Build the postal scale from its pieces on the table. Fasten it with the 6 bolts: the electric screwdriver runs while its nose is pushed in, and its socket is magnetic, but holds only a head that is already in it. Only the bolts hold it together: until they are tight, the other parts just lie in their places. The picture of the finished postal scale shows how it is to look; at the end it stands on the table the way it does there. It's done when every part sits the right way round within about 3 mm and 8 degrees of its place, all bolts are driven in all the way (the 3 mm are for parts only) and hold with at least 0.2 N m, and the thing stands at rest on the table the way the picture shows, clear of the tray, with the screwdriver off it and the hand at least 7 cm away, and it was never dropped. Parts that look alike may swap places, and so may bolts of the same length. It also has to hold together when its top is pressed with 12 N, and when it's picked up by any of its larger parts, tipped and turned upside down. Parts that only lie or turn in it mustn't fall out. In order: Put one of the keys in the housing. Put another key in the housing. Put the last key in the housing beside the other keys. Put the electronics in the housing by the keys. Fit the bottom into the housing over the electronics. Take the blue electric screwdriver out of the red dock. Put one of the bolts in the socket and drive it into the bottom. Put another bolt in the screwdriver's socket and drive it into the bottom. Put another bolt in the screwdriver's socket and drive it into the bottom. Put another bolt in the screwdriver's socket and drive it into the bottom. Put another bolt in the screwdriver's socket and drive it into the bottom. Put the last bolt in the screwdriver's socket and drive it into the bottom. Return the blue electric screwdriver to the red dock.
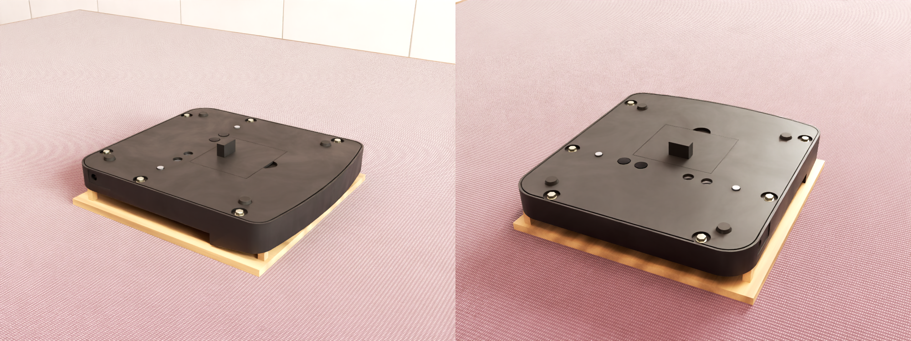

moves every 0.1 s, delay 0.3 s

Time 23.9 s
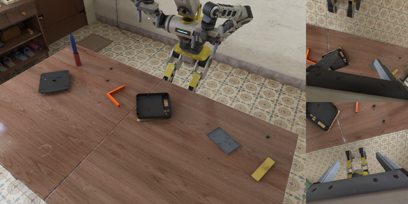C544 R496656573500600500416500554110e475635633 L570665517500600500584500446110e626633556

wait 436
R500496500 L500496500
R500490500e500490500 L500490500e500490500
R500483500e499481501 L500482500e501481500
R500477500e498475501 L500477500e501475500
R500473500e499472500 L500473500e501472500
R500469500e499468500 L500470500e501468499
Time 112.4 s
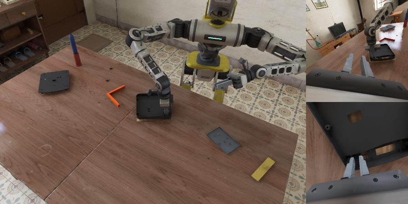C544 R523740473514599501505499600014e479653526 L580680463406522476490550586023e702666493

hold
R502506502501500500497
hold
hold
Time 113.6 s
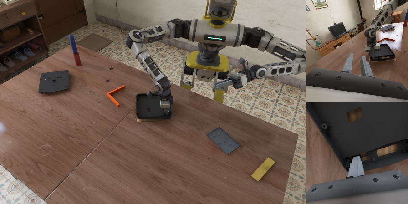C544 R524741473513599501505498600006e479653525 L580680463406522476490550586023e702666493

R506493501
R503497501501499500500
hold
R500500500500500500500
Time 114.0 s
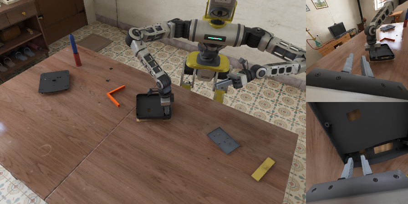C544 R525737474513599500504499600024e479651526 L580680463406522476490550586023e702666493

hold
hold
hold
hold
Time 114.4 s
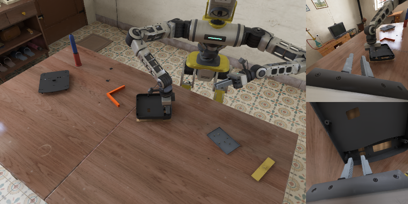C544 R525736474513599501503499600024e479651526 L580680463406522476490550586023e702666493

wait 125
R499499500
R497493499500502500500
R492487499501505500500e498491506
R476486499502514501500
R460487499503523503500
R454486499503527503500
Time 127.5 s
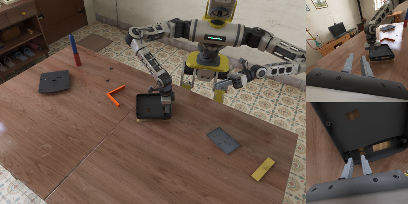C544 R524733474513599501507498600024e478649527 L580680463406522476490550586023e702666493

R454486499502529503500
R454488498502529503500e490502517
R454493498502529503500
R454498498502529503500
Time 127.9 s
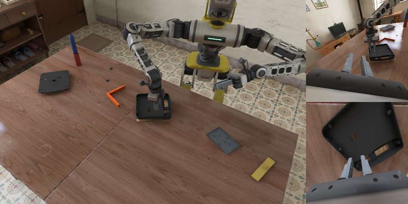C544 R505727473510600500544496590024e474647536 L580680463406522476490550586023e702666493

R455501498502529504500
R454503499502529504500
R452505500501529503500
R453506499501527503500
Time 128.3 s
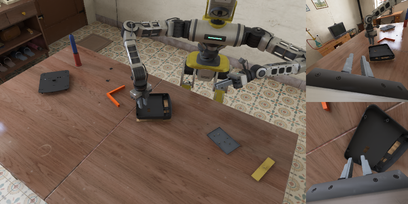C544 R485725472505600500579496561024e471649540 L580680463406522476490550586023e702666493

R458506498500524503500e500510498
R468504498500518502500
R478502499500512501500
R490500499
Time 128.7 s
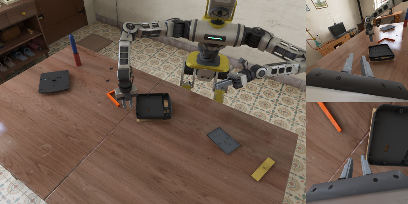C544 R465728472501600500597499525024e471652540 L580680463406522476490550586023e702666493

R498501500500501501500
hold
hold
hold
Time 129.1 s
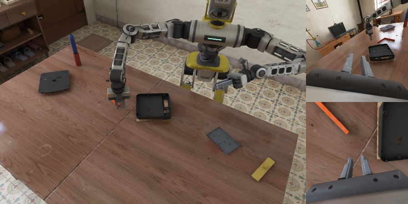C544 R459728471500600500599500514024e471653540 L580680463406522476490550586023e702666493

B500500498
R497500504500501500500 L497500501500501500500 B500500489
R491500512500503500500 L491500502500502500500 B500500475
R485501522500505500500 L483500504500504500500 B500500460
R483500528500505500500 L479500505500506500500 B500500448
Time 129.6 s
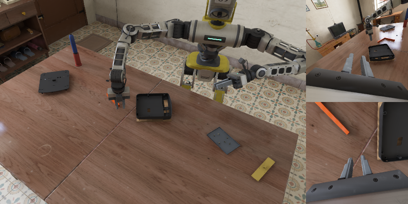C544 R458728474500600500599500512024e470653542 L578680463405522477491550586023e700666492

R485500529500505500500 L479500506499506500500 B500500439
R489500526500505500500 L483499506499505500500 B500500433
R492500521500504500500 L488500506500503500500 B500500429
R496500514 L492500505500502500500 B500500429
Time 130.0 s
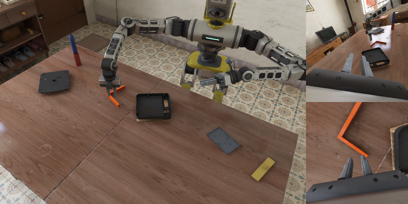C544 R440729507500600500599500490024e466654571 L555680470403522499511550586023e680665472

R499500506500501500500 B500500432
R500500498500500500500 L502499498 B500500439
R501500489500498500500 L506500495500498500500 B500500448
R502500481500497500500 L509500492500497500500 B500500459
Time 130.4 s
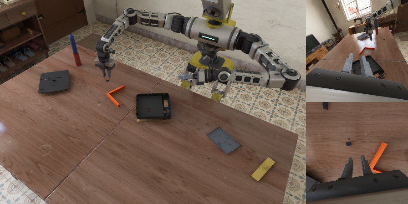C544 R429729548500600500594500465024e470655605 L531680484405522523532550580023e653665455

R502499475500496500500 L512500489501496500500 B500500473
R502499469500495500500 L516500487500495500500 B500500488
R502500465501494500500 L517500486500494500500
R502500470501495500500 L514500488500495500500
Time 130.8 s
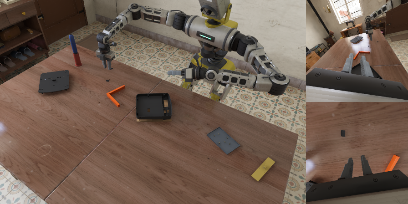C544 R428729563500600500590500457024e474654615 L524680489408522532539550577023e643665449

R502500481500497500500 L509500492500497500500
R501500493 L504500497
R500500498 L501500499500499500500
hold
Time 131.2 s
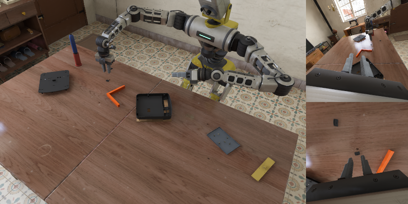C544 R429729551500600500593500463024e473654605 L530680484406522525534550580023e651667451

R500500499500499500500
hold
hold
R500500500
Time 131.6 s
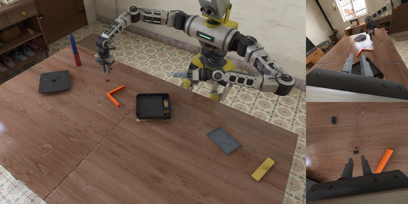C544 R429729551500600500593500464024e473654605 L530680484406522525533550580023e651667451

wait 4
R500501500 L501499494498499497500
R500503500500500500504 L503498487495497494500
R500505501 L506496476491494489500
R500507502 L510496467488492484500
R499509502 L512495462485492480500
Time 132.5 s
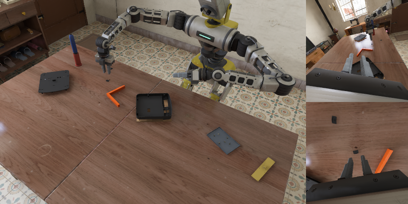C544 R429729550500600500593500464027e472654605 L530680482406526523533551579023e652665451

R499510502500501500500 L512496459484492478500
R499511501 L512496457484492477500
R499512501500500500504 L513497456485492477500
R500511501 L515496455485493477500e483478498
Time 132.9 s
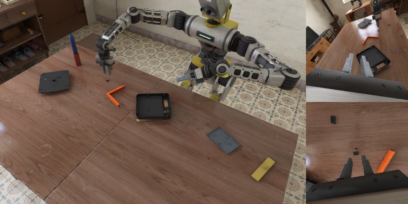C544 R429732551500600500593500464028e472656604 L535678468414551505539557573023e652656451

R500509502 L516496454485493476500
R500506502500501500497 L516497457486493477500
R500505501 L513500461487494479500
L510500470490495483500
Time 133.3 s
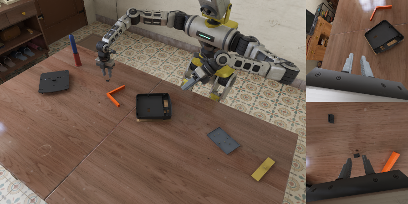C544 R429737552500600500593500463032e472657604 L542676446441578480553556564023e645647450

L507500480494496488500
L504501489497498494500
hold
hold
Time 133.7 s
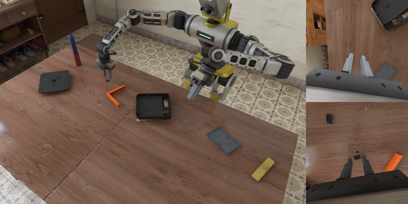C544 R429739552500600500593500462029e472658604 L547676433465587465562550560023e637642450

hold
L500500500
hold
hold
hold
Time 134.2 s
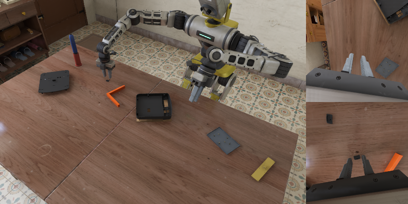C544 R429739552500600500593500462029e472658604 L547676432466587464563550560023e637642450

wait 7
R500502501
R500507501500499500500
R500511501
R500512500
R499510499
R500509500
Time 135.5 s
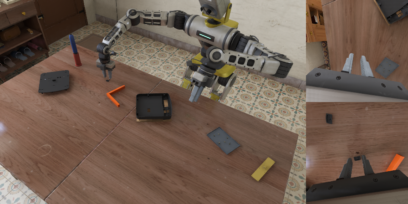C544 R429741553500600500593500463029e472659603 L547676432466587464563550560023e637642450

R500506500
hold
hold
hold
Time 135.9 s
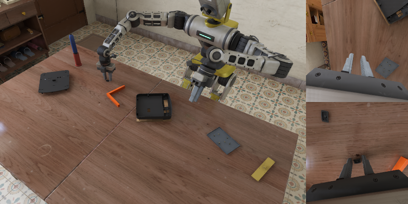C544 R429745552500600500593500463029e472661602 L547676432466587464563550560023e637642450

hold
hold
hold
R500501500
hold
R500501500
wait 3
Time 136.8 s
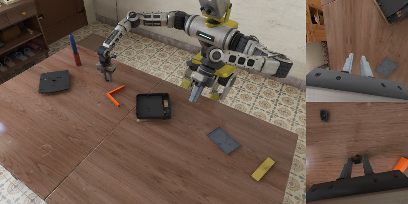C544 R429745552500600500593500463029e472661602 L547676432466587464563550560023e637642450

R500500500500499500497
R500500500500499500508
R500500500500500500508
hold
R500500500500500500497
hold
R500500500500500500497
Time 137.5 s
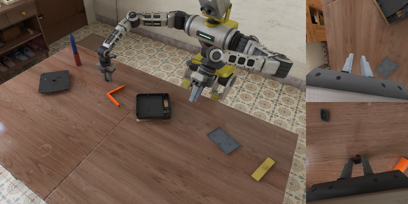C544 R429745552500600500593500464026e472661602 L547676432466587464563550560023e637642450

hold
hold
hold
hold
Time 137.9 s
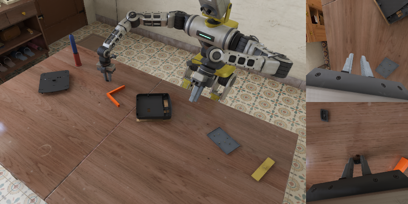C544 R429745552500600500593500464021e472661602 L547676432466587464563550560023e637642450

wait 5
R500495500
R501486499
R508480494500503500500
R519479486500507499500
R529481479500511499500
R536485473500514499500
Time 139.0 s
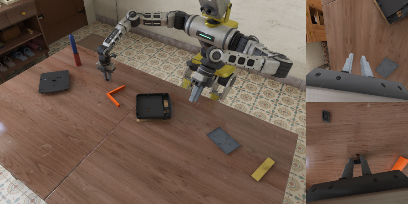C544 R429742552500600500593500463021e472659603 L547676432466587464563550560023e637642450

R539488470500515498500
R540489469501515498500e500490485
R540489470501515498500
R538488471500515498500
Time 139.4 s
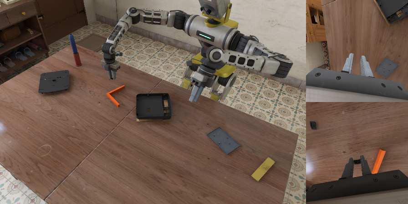C544 R443734542501600500585499447021e472654602 L547676432466587464563550560023e637642450

R537488471500515498500
R539490470501515498500e503490475
R540492468501515498500 L500500500e500497501
R540493467501515498500
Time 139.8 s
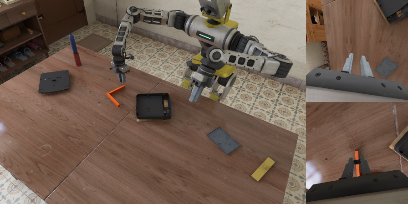C544 R460729529504600500571497430021e473651595 L547676432466587464563550560023e637642450

R540496466501515498500
R539501467501515498500 L500502500500500499500
R540504467501515498500
R541506469501516498500 L500500500
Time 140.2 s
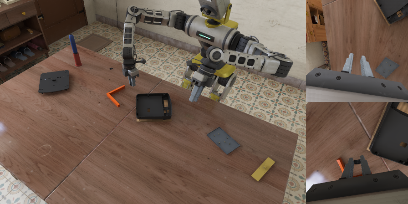C544 R477725515507600500553497415021e475647581 L547676432466587464562550560023e637641450

R541507470501516498500
R540508471501515499500
R540509471501515499500
R540509469501515498500
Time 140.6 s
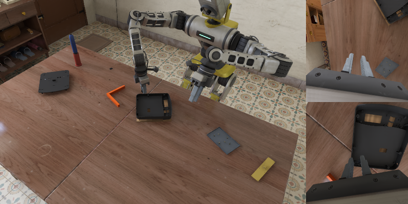C544 R495727501510600501532498405021e480648566 L547676432467587464563549560023e636641450

R539509469502514498500
R536508471502514499500
R529506477501511499500
R519506485500507499500
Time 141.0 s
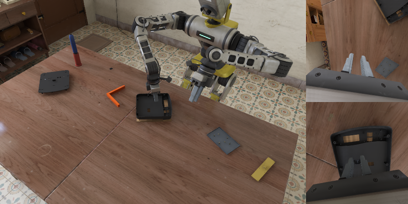C544 R513731488512599501510500400021e489651550 L547676432467587463563549560023e636641450

R509505492
R503502497500501500500
hold
hold
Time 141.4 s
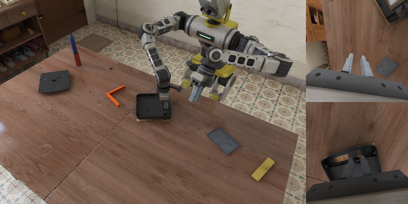C544 R524735479514599501495502400021e496654542 L547676432467587464563549560023e636641450

hold
hold
hold
hold
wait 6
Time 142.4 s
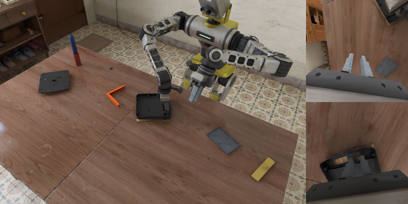C544 R524734479513599501495502400021e496654542 L547676432467587464563549560023e636641450

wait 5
R500501500
R500505500
R500510499
R500512499500500499500
R500511500
R500509500
R500508500
